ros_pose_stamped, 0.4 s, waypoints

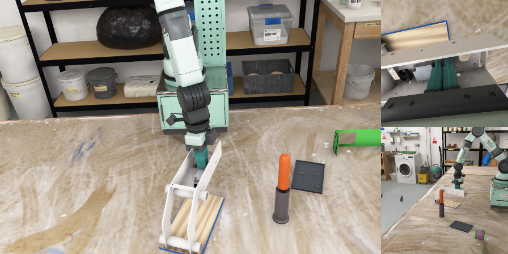R 392 37 907, 1 5 -100, -95 30 0, 6. Camera 1247 88 1579, -84 -8 -54, -4 100 -8
pose: {position: {x: 0.3925, y: 0.0366, z: 0.9070}, orientation: {x: -0.590, y: 0.807, z: 0.015, w: 0.019}}
gripper: {position: 0.0062}

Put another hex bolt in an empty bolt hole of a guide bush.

pose: {position: {x: 0.3924, y: 0.0366, z: 0.9035}, orientation: {x: -0.590, y: 0.807, z: 0.015, w: 0.019}}
gripper: {position: 0.0002}
